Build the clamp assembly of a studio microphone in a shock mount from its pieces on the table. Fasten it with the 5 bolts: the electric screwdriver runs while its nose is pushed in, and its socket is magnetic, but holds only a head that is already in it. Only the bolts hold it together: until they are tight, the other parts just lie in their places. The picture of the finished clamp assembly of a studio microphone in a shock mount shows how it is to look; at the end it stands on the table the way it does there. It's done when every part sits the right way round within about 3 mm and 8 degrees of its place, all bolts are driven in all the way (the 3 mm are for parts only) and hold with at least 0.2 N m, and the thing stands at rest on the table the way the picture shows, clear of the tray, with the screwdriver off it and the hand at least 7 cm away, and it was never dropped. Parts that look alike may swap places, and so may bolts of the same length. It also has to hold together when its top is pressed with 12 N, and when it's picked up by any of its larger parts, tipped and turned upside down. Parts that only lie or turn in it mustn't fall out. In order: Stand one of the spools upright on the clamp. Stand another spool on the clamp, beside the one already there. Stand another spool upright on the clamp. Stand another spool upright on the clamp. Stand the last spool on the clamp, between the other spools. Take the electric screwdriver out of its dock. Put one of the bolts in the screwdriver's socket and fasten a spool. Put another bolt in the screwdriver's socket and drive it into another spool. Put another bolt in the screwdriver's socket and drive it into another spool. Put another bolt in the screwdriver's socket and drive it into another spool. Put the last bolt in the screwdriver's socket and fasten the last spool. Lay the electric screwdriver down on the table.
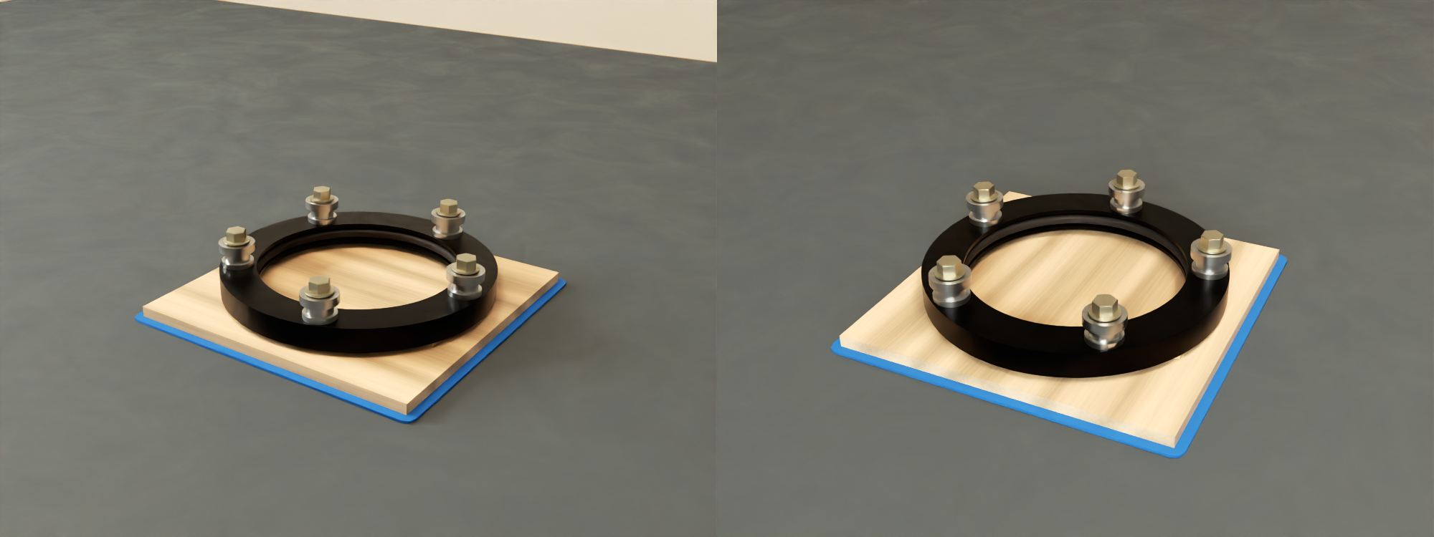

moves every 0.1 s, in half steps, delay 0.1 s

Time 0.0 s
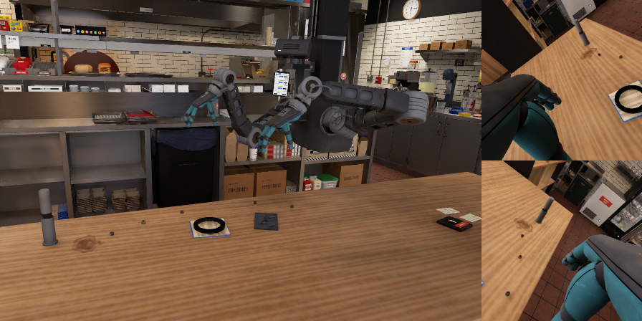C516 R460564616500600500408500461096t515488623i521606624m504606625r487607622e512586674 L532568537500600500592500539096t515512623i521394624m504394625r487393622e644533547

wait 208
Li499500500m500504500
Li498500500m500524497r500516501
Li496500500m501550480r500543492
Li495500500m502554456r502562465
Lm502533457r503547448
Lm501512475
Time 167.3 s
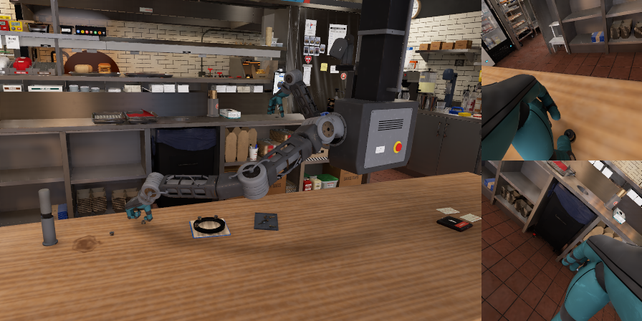C516 R548564719500600500447500585096t515488623i521606624m504606625r487607622e613586678 L407653566506597525593504464014t517474606i517432608m506456574r490459566e514596528

L502508504
L502508504
L502510504
L501510502
L500512500
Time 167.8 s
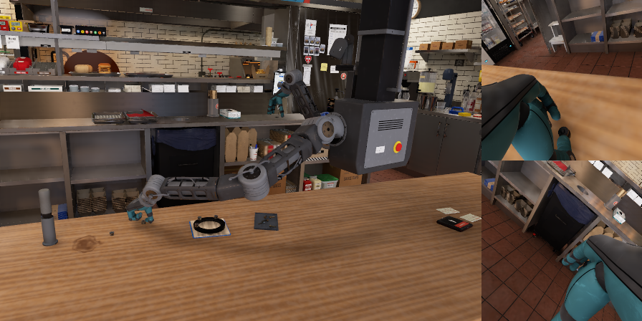C516 R548564719500600500447500585096t515488623i521606624m504606625r487607622e613586678 L408656567506597525593504464014t517474606i517432608m506456574r490459566e514597529

L499510498
L499508498
L500508500
L501506502
L500504500
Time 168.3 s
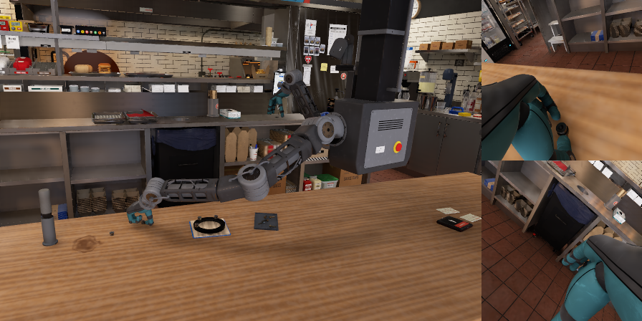C516 R548564719500600500447500585096t515488623i521606624m504606625r487607622e613586678 L408658567506597525593504464014t517474606i517432608m506456574r490459566e514598530

L500500500
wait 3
Lt500500501
hold
Lt500495500i500505500
hold
Li501505500
Li501505500
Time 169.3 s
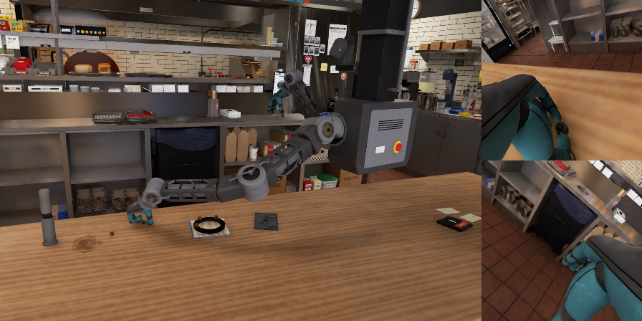C516 R548564719500600500447500585096t515488623i521606624m504606625r487607622e613586678 L408658567506597525593504464009t517470606i518436608m506456574r490459566e514598530

Lt500499500i501505500
Lt500498500i500505500
Lt500497500i500505500
Lt500501500i500501500
L500502500t501498498i501502498m500500499r500500499
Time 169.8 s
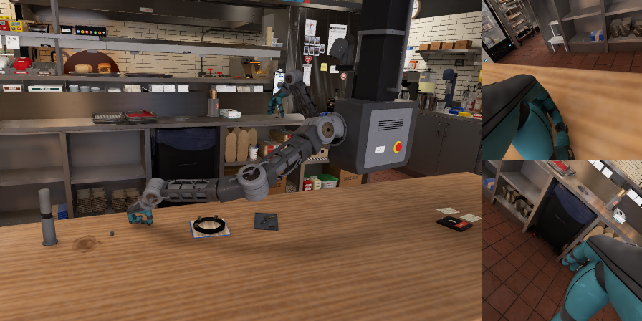C516 R548564719500600500447500585096t515488623i521606624m504606625r487607622e613586678 L408658567506597525593504464004t517468607i518442608m506456574r490459566e514598530

Lt501495497i501504497m500500497r500500497
Lt501494497i501505497
Lt500494497i501507497m500500497r500500497
Lm500500497r500500497
L500502500m500500497
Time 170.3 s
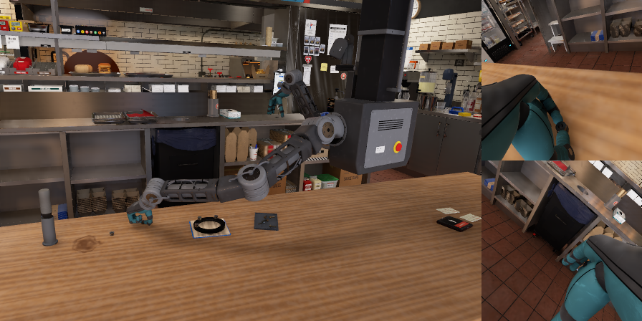C516 R548564719500600500447500585096t515488623i521606624m504606625r487607622e613586678 L408658567506597525593504464003t518467606i519441608m506456571r490459563e514598530

Lm500500497r500500497
Lm500500497
Lm500500497r500499497
Lm500500497r500499497
Lm500500497
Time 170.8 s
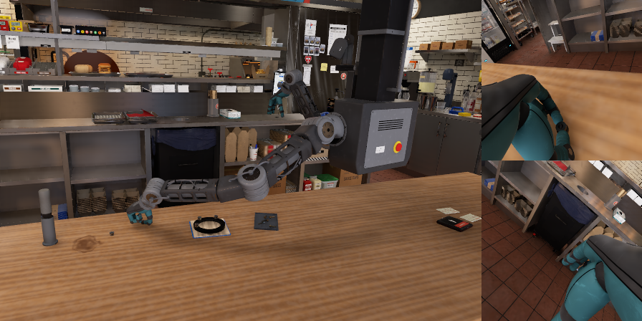C516 R548564719500600500447500585096t515488623i521606624m504606625r487607622e613586678 L408658567506597525593504464003t518467606i519441608m506456566r490459558e514598530

Lm500499498r500499498e507532523
hold
L502500504m500499499r500499499
L502496499497500499500
L500490500492500502500
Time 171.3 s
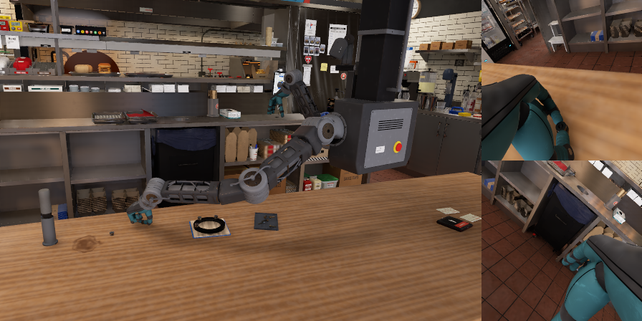C516 R548564719500600500447500585096t515488623i521606624m504606625r487607622e613586678 L408658567506597525593504464004t518467606i518441608m506455563r490457555e515602533

L501486502485500505500t500495497
L501486502479500508500
L502488499474500510500
L500490500470500512500
L501494502469500513500
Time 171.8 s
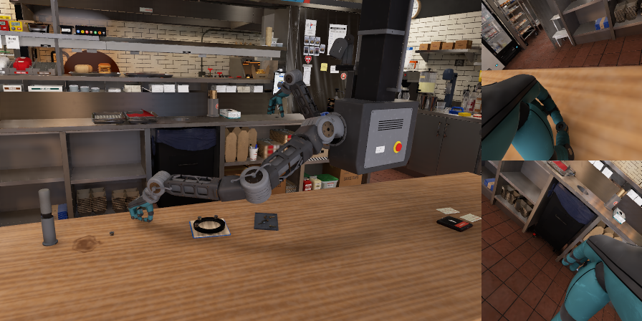C516 R548564719500600500447500585096t515488623i521606624m504606625r487607622e613586678 L408655566500600507593503463004t518467606i518441608m506455563r490457555e516600529

L501498502467500514500
L501500502467500514500
L501498502468500511500
L501498502468500511500
L498498501469502513500
